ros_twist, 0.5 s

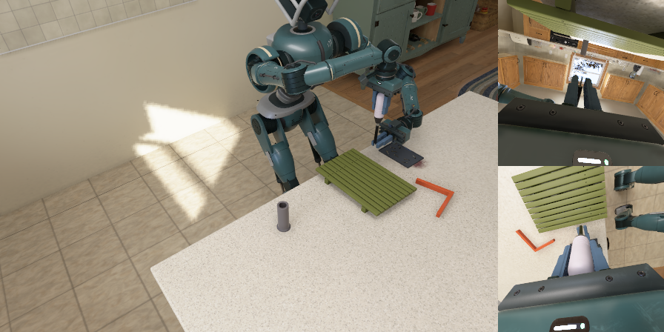R 471 -21 280, 1 0 -100, -100 0 -1, 33. L 471 -7 119, 0 -99 -11, 100 0 0, 12. Base. Camera 1204 -991 1010, -67 38 -64, 56 83 -9

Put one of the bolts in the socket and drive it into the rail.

right_twist: {linear: {x: -0.028, y: 0.000, z: -0.024}, angular: {x: 0.00, y: 0.00, z: 0.00}}
right_gripper: {position: 0.000}
left_twist: {linear: {x: 0.003, y: 0.082, z: -0.026}, angular: {x: 0.54, y: -0.32, z: -0.10}}
left_gripper: {position: 0.013}
cmd_vel: {linear: {x: 0.000, y: 0.000}, angular: {z: 0.000}}
